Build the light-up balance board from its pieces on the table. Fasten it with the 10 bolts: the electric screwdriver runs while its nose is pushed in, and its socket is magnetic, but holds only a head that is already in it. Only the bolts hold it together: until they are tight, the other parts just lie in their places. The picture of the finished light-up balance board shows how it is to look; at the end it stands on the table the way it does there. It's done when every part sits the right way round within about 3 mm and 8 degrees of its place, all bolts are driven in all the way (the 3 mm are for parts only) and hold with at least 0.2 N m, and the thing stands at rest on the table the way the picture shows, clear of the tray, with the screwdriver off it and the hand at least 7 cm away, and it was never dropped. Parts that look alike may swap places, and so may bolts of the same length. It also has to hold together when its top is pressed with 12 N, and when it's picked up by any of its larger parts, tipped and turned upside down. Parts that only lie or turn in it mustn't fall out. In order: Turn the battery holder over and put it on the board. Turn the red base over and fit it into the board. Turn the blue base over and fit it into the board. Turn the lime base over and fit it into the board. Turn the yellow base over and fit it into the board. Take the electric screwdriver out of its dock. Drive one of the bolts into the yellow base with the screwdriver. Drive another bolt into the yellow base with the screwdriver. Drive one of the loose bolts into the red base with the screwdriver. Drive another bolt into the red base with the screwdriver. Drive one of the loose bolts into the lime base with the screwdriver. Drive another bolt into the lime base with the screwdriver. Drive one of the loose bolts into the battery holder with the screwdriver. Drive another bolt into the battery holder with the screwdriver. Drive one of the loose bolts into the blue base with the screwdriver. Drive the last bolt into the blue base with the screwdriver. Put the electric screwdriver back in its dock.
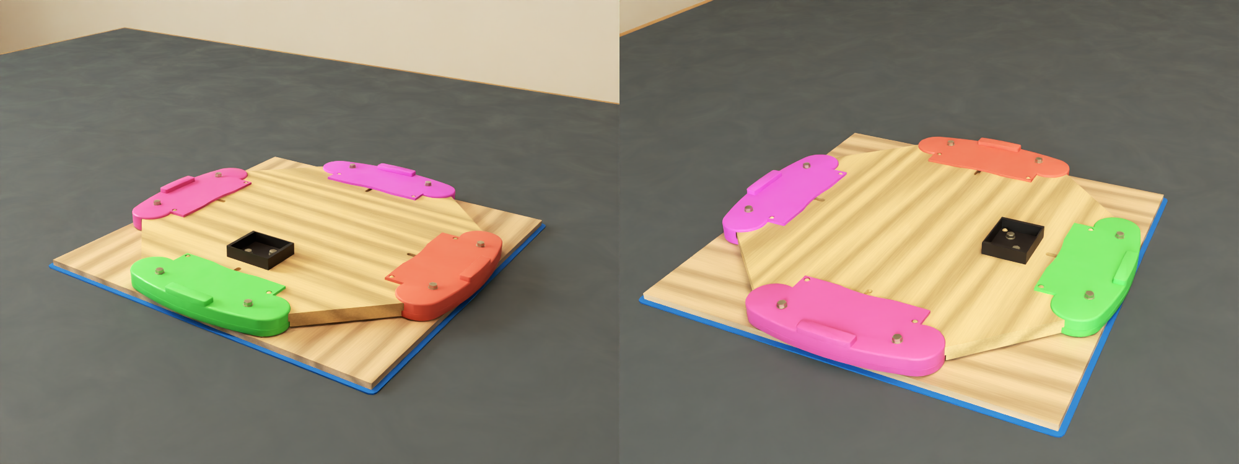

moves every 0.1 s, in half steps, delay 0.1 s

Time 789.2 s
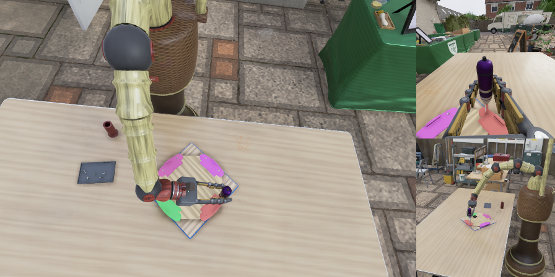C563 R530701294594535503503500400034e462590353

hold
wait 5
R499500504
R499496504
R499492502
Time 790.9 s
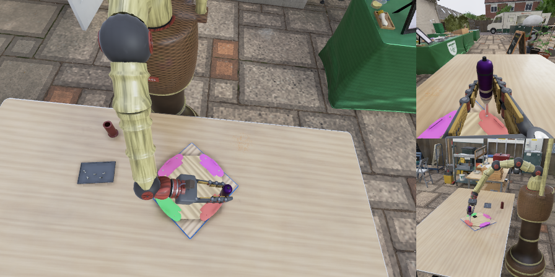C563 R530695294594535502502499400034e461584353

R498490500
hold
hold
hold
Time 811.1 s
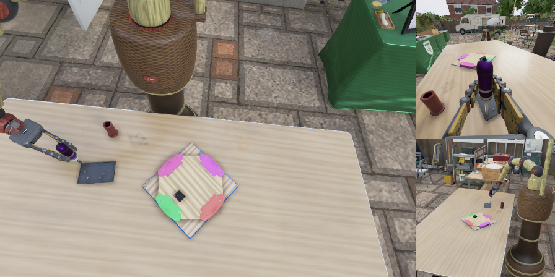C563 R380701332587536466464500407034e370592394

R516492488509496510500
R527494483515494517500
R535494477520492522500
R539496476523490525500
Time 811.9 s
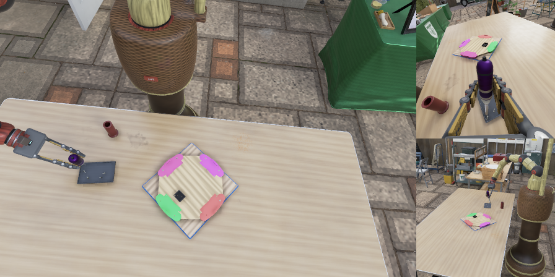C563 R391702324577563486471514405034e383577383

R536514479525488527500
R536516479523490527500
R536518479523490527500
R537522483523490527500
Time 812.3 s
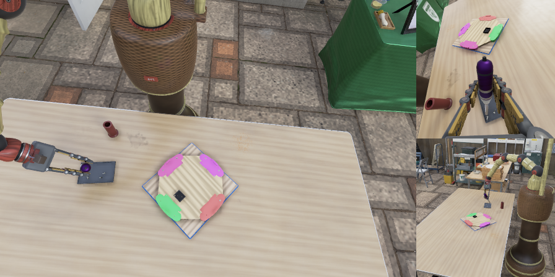C563 R398706318564577505475526407034e394574373

R535524483523490527500
R533526485523490527500
R532528488523490527500
R531530490523490527500
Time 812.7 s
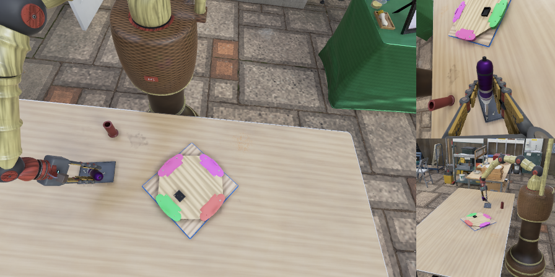C563 R406713314544586526476539411034e410580363

R527530493523490525500
R524528496520490522500
R520522499515492519500
R515516501510496514500
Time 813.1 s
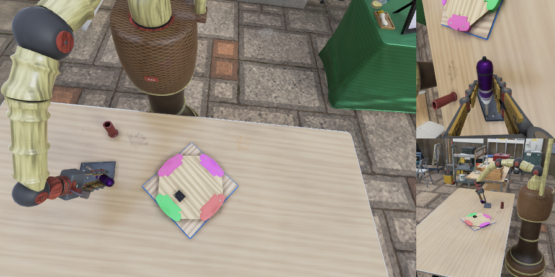C563 R411720312528587541475548416034e418588358

R511508501506498509500
R505502503
hold
R500494502500500500500
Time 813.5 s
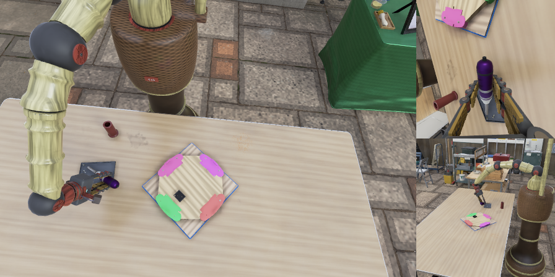C563 R413723312521586547473551418034e422593356

R500494502
hold
hold
hold
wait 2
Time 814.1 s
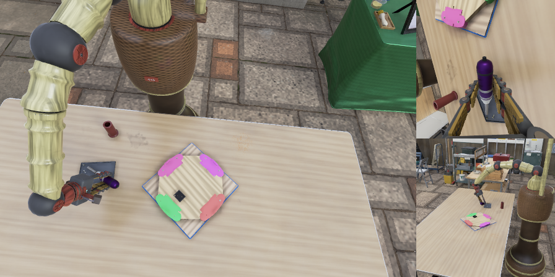C563 R413723312521586547473551418034e422593356

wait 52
R495496505
R487498507
R484500510
R486500510
R490500509
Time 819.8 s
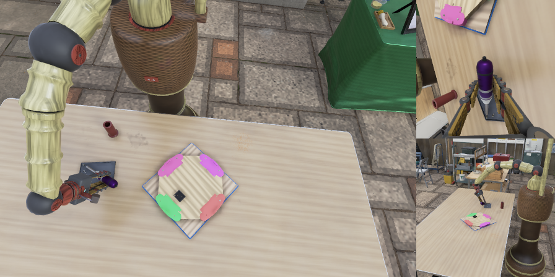C563 R411724313521586547473551418034e421594356

R494498508
R495496505
R497496505
R495496505
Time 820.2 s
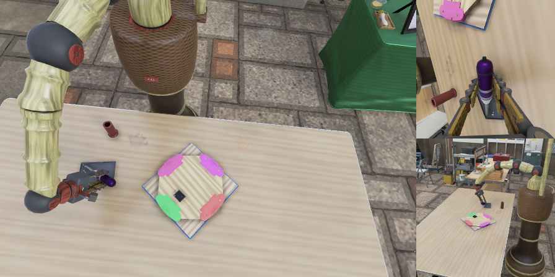C563 R409725314521586547473551418034e419594356

R492496508
R492496508
R496496507
R500496506
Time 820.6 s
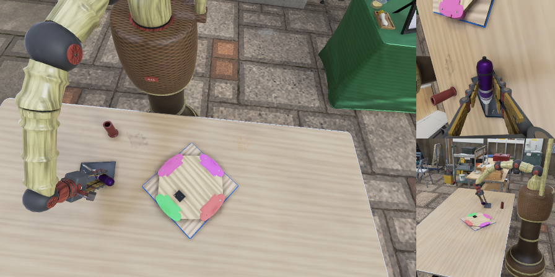C563 R407725315521586547473551418034e418594357

R499496504
R499496504
R497498505
hold
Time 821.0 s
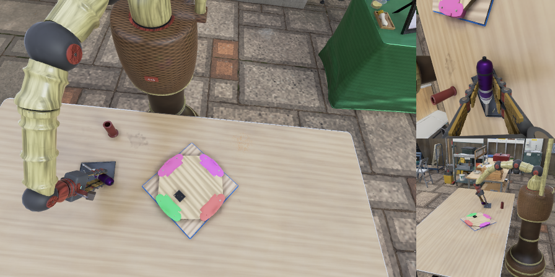C563 R407725315521586547473551419034e418594357

R497498505
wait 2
R501496504
R502494501
R506492500
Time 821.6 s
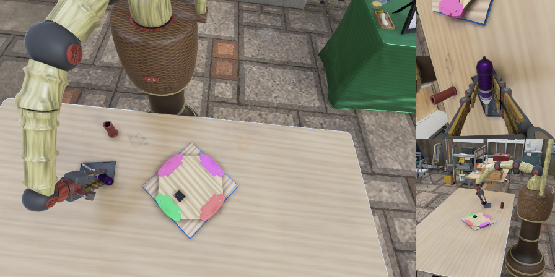C563 R407725315521586547472551419034e418594357

R510490498
R513488495
R517486494
R518486491
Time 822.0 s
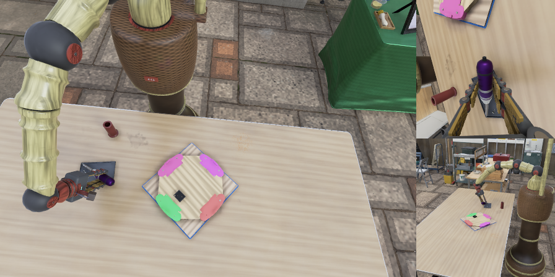C563 R408724314521586547473551418034e419594357

R517488492
R511490495
hold
hold
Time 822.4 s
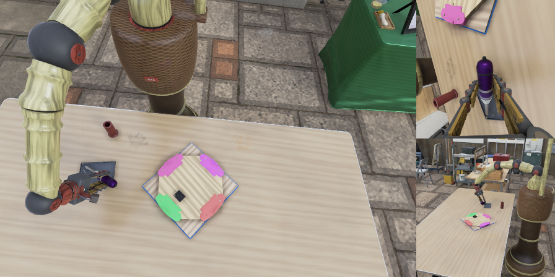C563 R411723312521586547473551418034e421593356

hold
hold
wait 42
R502496508500496500500
R503498514500490500500
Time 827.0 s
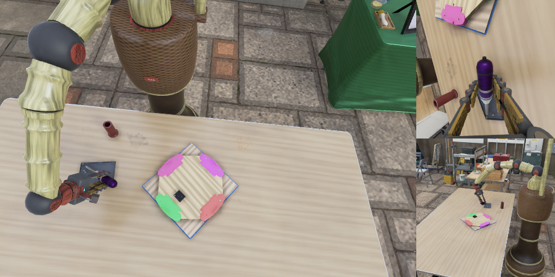C563 R411723312521586547473551418034e421593356

R507498519500486500500
R507498521500486502500
R503498520500490502500
R496500516
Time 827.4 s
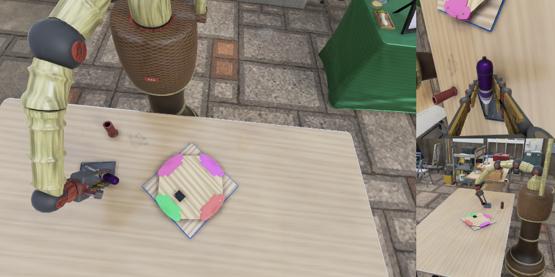C563 R412724316517586548480551416034e423591356

R490500509
R489500507
R493498506
R495496505
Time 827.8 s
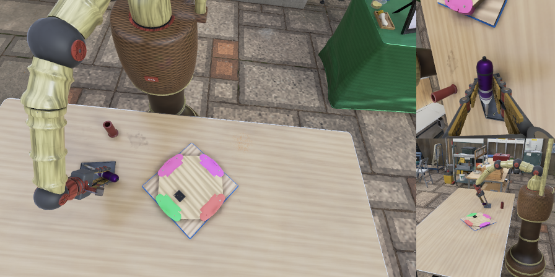C563 R410725318516586549481551416034e422591356

R495496505
R493496506
R493496506
hold
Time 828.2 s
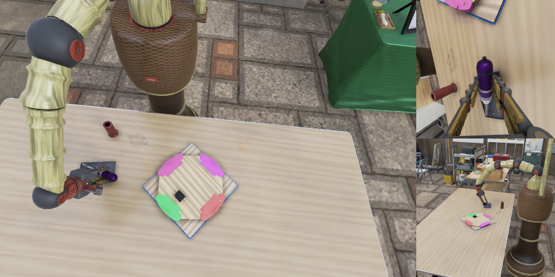C563 R408725318515586549481551416034e421591357

R499498502500500498500
R499498502
R499496504
hold
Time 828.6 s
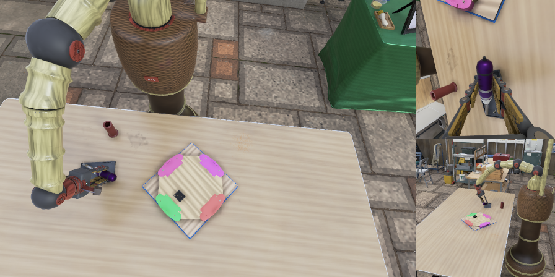C563 R408725318516586549481552417034e421592357

R501496504
R502494501
R508492500
R512490497
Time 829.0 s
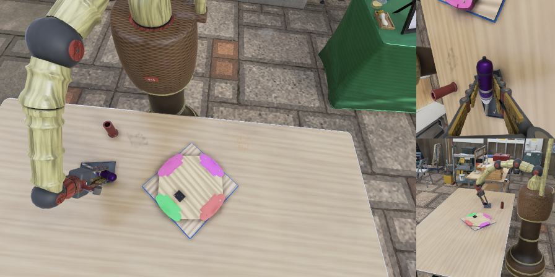C563 R408725319516586549481551416034e421591357

R515488494
R517486494
R519488493
R517490496
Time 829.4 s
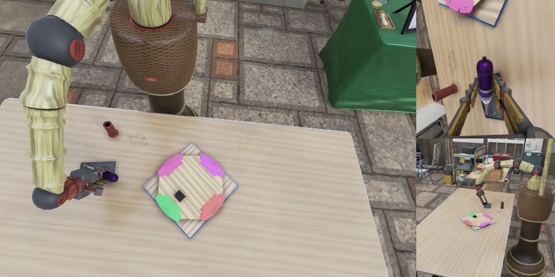C563 R411724317516586549482551416034e423590356

R514490497
hold
hold
hold
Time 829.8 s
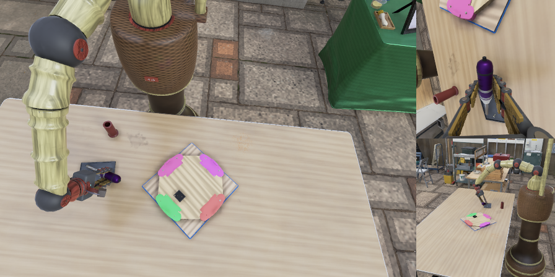C563 R413723316516586549482551416034e424590356

hold
hold
hold
hold
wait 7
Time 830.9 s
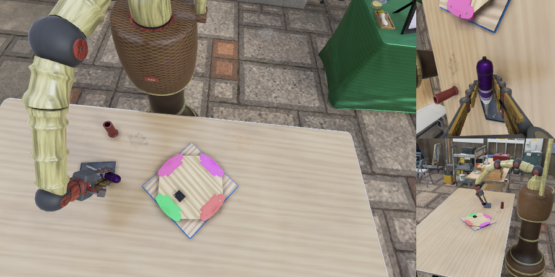C563 R413723316516586549482551416034e424590356

hold
hold
hold
hold
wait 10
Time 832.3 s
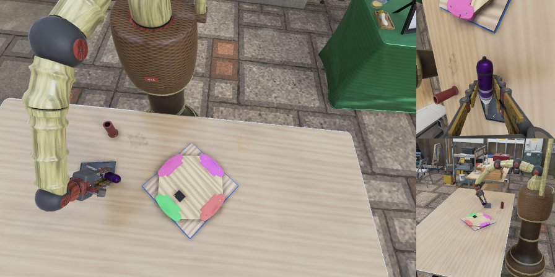C563 R413723316516586549482551416034e424590356

hold
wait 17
R502494501
R506488500
R518482498499500496500
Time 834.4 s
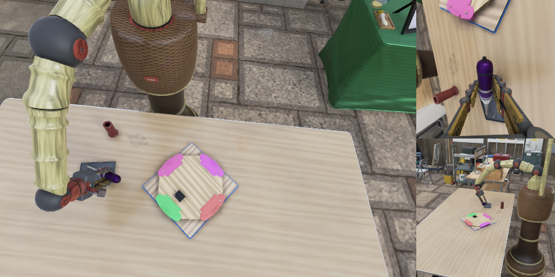C563 R413723316516586549482551416034e424590356

R534472489496500491500
R552464485495500487500
R566454477491500482500
R580452474490500478500
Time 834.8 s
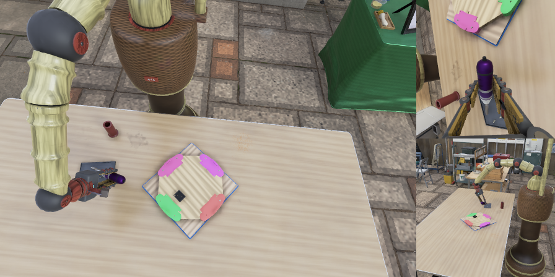C563 R421718313522586546485550414034e426586356

R587450470488500476500
R589452470489500474500
R589454468489502474500
R589456470489502472500
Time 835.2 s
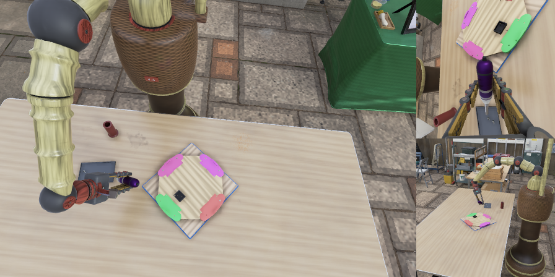C563 R442708306539584538494543410034e431577355

R589452470487500472500
R589454470487500472500
R593456469486502470500
R593462469486502470500
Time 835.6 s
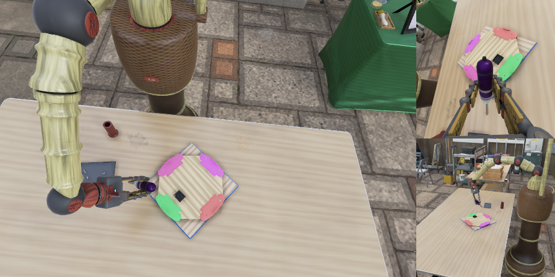C563 R458700299553579531501536407034e435574355

R593466467486500468500
R592468465486500468500
R593470467486502468500
R595470468485502467500
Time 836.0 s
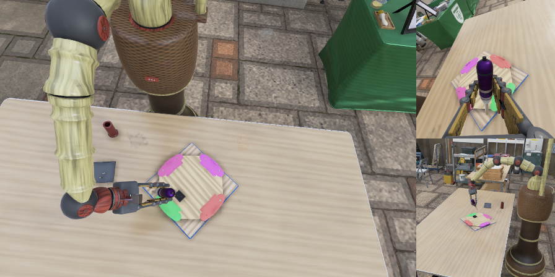C563 R481694291571567523508524403034e441577354

R598474470484500467500
R598480470484500467500
R597486468485502467500
R589494470485502467500
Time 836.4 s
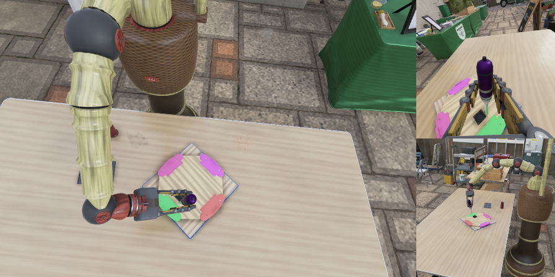C563 R501690284585551516513511401034e448585352

R577502477486502470500
R560508483488502476500
R539510490492502483500
R522512497496502491500
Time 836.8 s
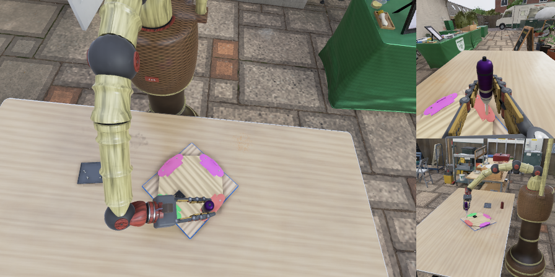C563 R514692279592538513513501401034e452595351

R508510500
R500504502
hold
hold
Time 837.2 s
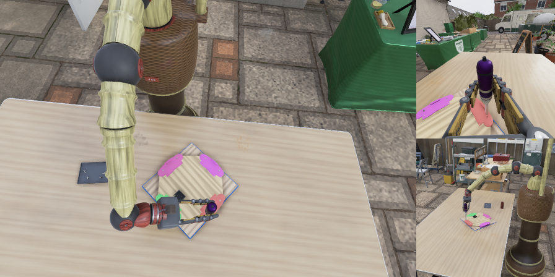C563 R516695279593536512513500401034e453601351

hold
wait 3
R499494504500500498500
hold
hold
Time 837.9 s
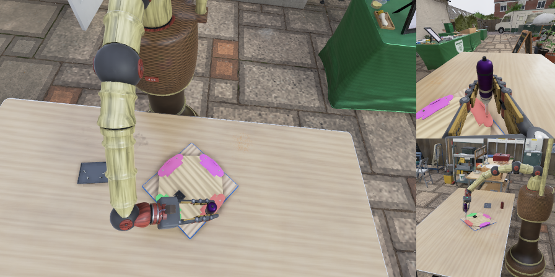C563 R516695279593535512513500401034e453601351

hold
hold
hold
hold
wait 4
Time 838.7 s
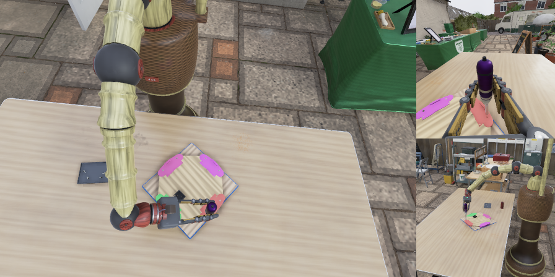C563 R516695279593535512513500401034e453601351

hold
hold
hold
hold
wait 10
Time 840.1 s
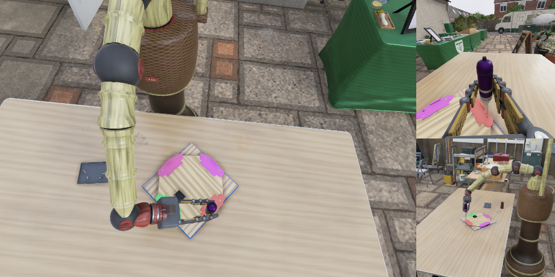C563 R516695279593535512513500401034e453601351

hold
hold
hold
hold
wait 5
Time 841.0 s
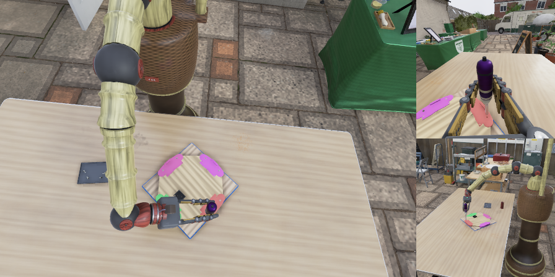C563 R516695279593535512513500401034e453601351

hold
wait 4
R497498503
R497502503
R497504503
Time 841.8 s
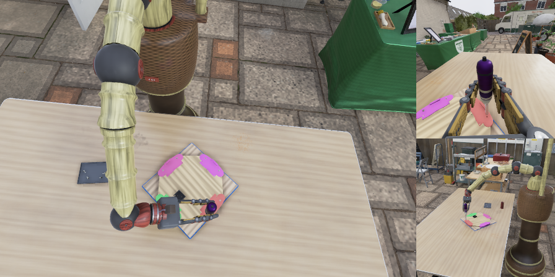C563 R516695279593535512513500401034e453601351

R497504503
R497504505
R497502505
R499500502
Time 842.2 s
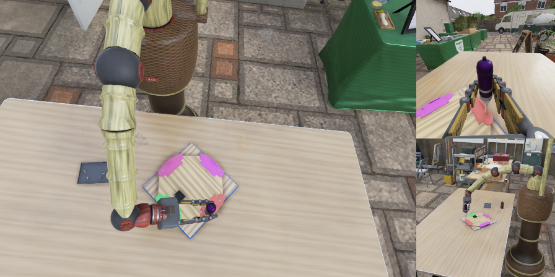C563 R516697279593535512513500401034e453604351

R498498500
hold
R501494504
R500494506
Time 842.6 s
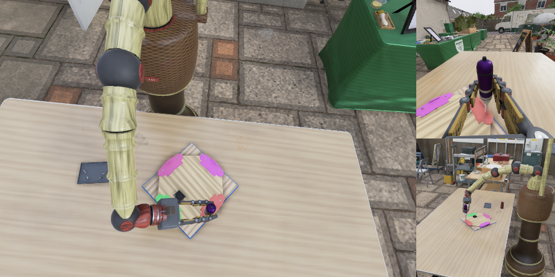C563 R516698278593536512513500401034e453605351

R496494507498500499500
R493494504
R497496503
hold
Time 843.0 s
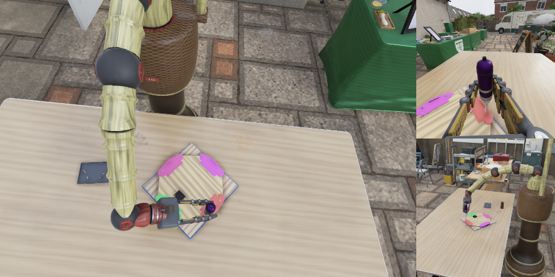C563 R515698279593535512513499401034e453605351

hold
hold
R499494502
hold
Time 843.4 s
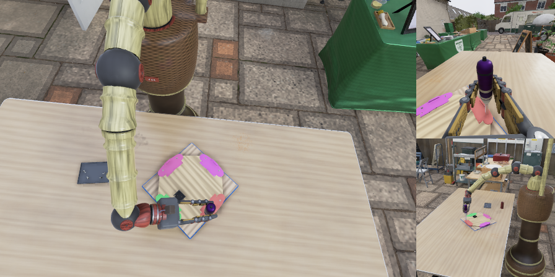C563 R515698279593535512513499401034e453605351

hold
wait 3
R499496502
R499498502
R499500504
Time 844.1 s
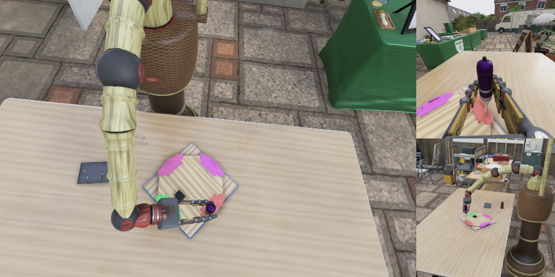C563 R516699279593535512513500401034e453605351

R497502505
R499504504
R499506504
hold
